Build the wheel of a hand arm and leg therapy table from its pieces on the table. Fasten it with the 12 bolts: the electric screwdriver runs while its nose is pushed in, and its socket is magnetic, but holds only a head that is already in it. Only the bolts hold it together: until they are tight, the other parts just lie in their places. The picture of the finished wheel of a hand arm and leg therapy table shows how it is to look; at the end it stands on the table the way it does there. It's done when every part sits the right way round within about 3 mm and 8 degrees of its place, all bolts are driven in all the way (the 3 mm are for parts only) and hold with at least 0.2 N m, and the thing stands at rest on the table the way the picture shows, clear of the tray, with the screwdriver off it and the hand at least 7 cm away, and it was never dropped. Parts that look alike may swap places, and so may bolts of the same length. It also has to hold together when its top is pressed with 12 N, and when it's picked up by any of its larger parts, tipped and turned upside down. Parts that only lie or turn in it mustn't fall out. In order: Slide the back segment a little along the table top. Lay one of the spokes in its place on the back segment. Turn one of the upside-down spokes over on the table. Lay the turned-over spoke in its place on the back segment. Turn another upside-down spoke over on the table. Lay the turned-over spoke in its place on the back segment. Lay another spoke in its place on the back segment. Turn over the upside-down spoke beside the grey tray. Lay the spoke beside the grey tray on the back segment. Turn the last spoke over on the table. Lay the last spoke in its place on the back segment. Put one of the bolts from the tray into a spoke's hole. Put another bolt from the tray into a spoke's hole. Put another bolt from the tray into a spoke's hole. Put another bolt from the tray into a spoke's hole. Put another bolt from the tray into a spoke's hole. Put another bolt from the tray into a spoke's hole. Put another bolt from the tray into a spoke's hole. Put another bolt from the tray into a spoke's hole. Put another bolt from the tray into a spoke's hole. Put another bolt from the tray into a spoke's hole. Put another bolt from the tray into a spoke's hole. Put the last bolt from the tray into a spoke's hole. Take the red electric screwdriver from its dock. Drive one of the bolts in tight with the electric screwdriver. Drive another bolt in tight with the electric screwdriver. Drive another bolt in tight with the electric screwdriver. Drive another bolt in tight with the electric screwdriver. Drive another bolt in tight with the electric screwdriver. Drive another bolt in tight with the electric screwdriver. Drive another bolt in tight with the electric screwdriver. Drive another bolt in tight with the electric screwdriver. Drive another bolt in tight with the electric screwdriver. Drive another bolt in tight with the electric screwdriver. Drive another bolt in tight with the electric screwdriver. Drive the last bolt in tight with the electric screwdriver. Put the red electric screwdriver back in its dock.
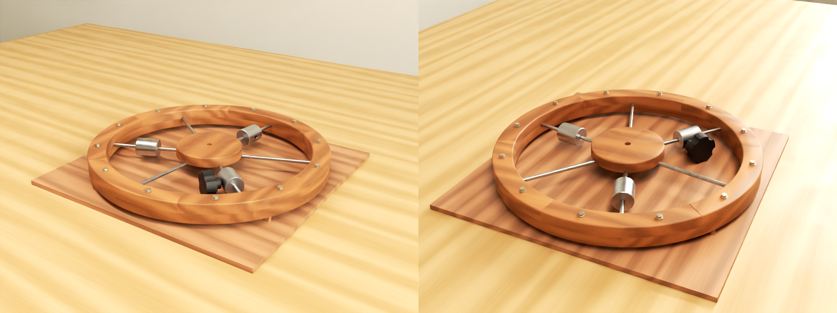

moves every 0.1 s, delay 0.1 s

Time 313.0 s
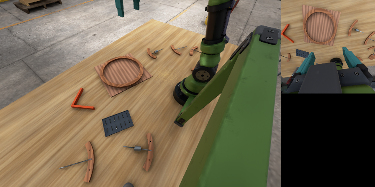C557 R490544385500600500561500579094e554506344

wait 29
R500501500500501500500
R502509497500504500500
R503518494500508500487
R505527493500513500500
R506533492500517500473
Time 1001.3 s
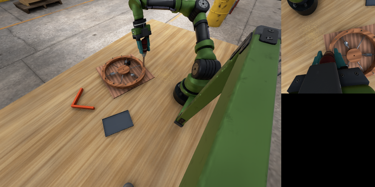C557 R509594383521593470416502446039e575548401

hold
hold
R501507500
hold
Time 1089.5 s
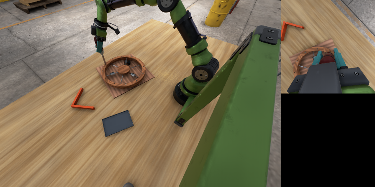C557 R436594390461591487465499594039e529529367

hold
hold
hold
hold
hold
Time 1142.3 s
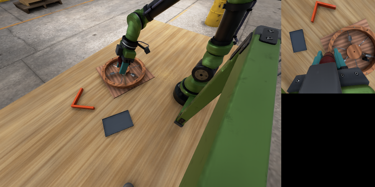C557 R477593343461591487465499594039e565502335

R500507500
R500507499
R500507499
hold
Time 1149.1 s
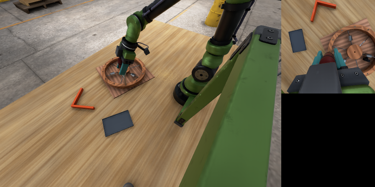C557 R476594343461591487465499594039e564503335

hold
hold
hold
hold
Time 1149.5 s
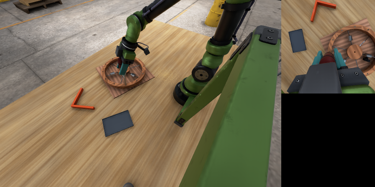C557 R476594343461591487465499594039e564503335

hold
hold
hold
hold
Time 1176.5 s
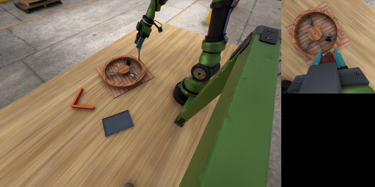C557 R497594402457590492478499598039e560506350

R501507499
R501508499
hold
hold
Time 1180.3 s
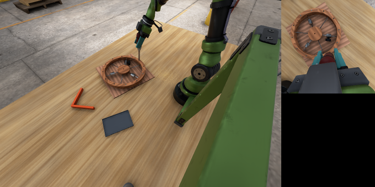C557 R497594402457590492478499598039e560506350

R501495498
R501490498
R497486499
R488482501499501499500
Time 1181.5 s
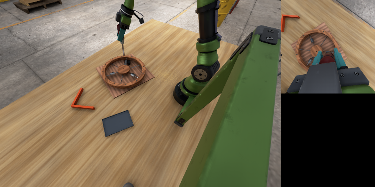C557 R462583403458590491480500598039e546513358

R458502506
R461508506501499501500
R468513505501499501500
R482515503
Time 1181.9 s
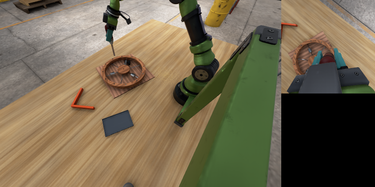C557 R447588405458590492479499598039e534523363

R493514501
R499508501
hold
hold
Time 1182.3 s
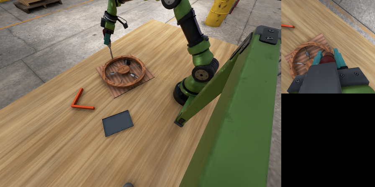C557 R446591406457590492479498598039e532524364

hold
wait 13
R500501500
R499504500500500499500
R499507500
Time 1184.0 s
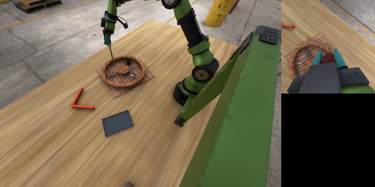C557 R446592406458590492479499598039e532525365

R500508500499500499500
R501508500
R501510499
R501510499
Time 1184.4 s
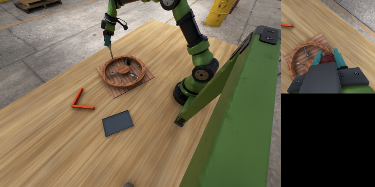C557 R446594406458590492479499598039e531526365

R500509499
R501509500
R501508500
R501509501
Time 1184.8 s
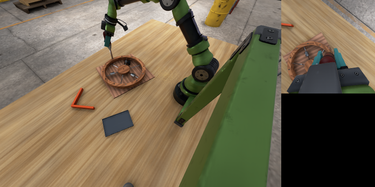C557 R446594406458590491478499598039e531526365

R501510501
hold
R501511500
hold
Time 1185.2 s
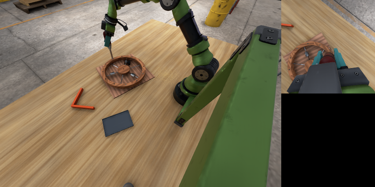C557 R446594406458590491479500598039e531526365

hold
hold
hold
hold
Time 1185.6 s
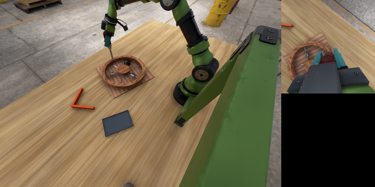C557 R446594406458590491479500598039e531526365

hold
hold
hold
hold
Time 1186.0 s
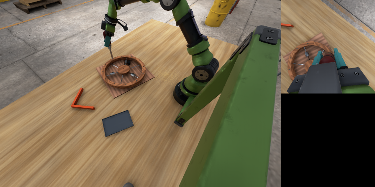C557 R446594406458590491479500598039e531526365

Re503503508
hold
hold
hold
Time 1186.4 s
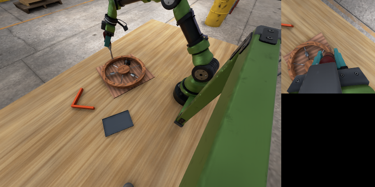C557 R446594406458590491479500598039e532526367

hold
hold
hold
hold
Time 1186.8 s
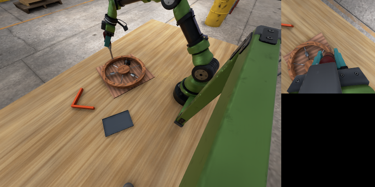C557 R446594406458590491479500598039e532526367

hold
hold
hold
hold
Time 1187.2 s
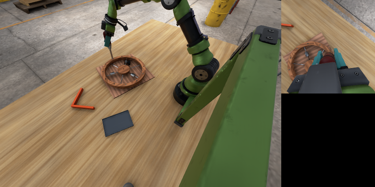C557 R446594406458590491479500598039e532526367

hold
hold
hold
hold
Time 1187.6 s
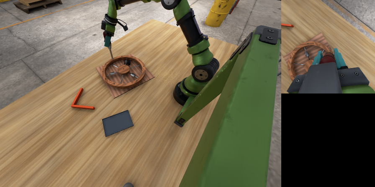C557 R446594406458590491479500598039e532526367

hold
hold
hold
hold
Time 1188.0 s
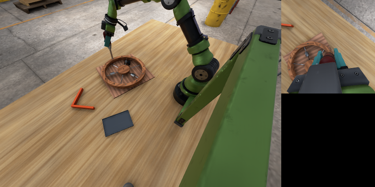C557 R446594406458590491479500598039e532526367

hold
hold
hold
hold
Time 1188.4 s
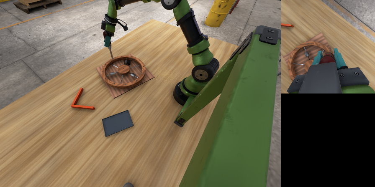C557 R446594406458590491479500598039e532526367

hold
hold
hold
hold
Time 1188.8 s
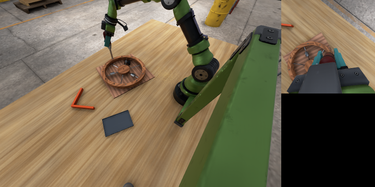C557 R446594406458590491479500598039e532526367

hold
hold
R501509500
R501504501
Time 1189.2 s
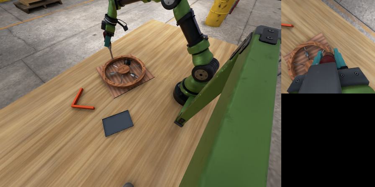C557 R446594406458590491479500598039e532526367

R501498501
R501492501
R501489500
R500482499
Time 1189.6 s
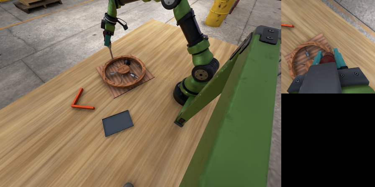C557 R446591406458590491479500598039e533525367

R497483493
R490489483
R484496474
R480502472
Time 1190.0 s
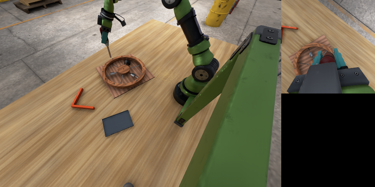C557 R442587399459591491479500598039e531524363

R481506475
R486507482
R492506489
R496503495
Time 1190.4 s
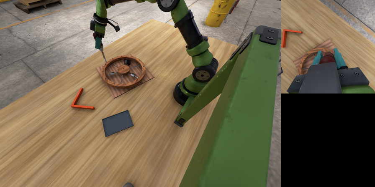C557 R436590391459591491479500598039e528526360

hold
hold
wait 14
R501501500
R501505499500499500500
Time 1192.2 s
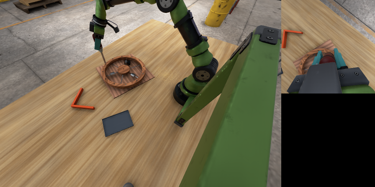C557 R436590391459591491479500598039e528526360

R500507499
R500508500
R500507500
R501507500
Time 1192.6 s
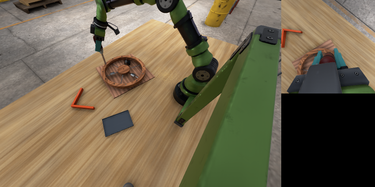C557 R435593390458590491478500598039e527526361

R501508500501500500500
R501510501
R501509501
R500509501
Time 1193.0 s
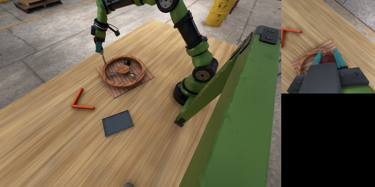C557 R436594390458590491477499597039e527526361

R500510501
hold
R501511501
hold
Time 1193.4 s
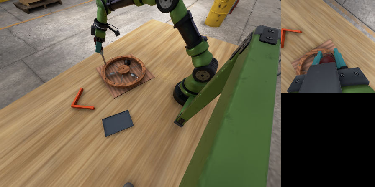C557 R435594390458590491478499598039e527526361

hold
hold
hold
hold
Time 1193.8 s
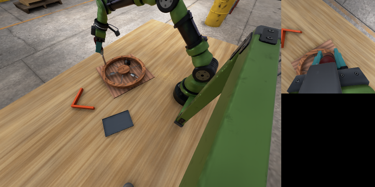C557 R436594390458590491478499597039e527526361

hold
hold
hold
hold
